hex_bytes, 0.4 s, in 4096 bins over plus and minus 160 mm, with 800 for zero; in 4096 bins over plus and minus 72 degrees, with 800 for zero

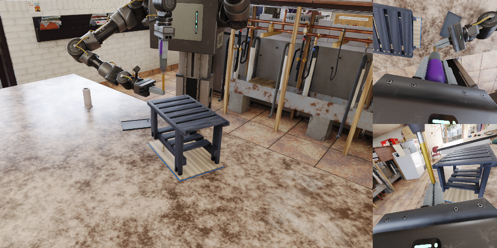R -100 441 1220, 86 9 -50, -50 0 -87, 2. L -93 267 1216, -4 100 -2, -42 0 91, 33. Base. Camera 624, 1 44 90, 100 -3 0

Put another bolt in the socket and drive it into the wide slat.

7F38057FA800800800DFB8037FC7F9800800800FFF800800800
